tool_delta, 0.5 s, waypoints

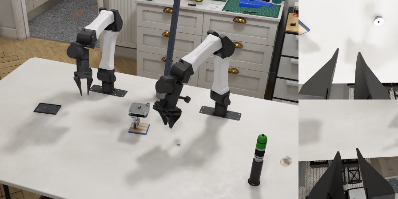R -280 1003 1656, 6 81 -58, 100 -1 8, 27. L 102 1062 1503, -30 92 -25, 64 0 -77, 31. Camera 1150, 1 53 85, 100 -2 0

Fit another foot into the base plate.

R500500500500500500500 L541549539494506484496
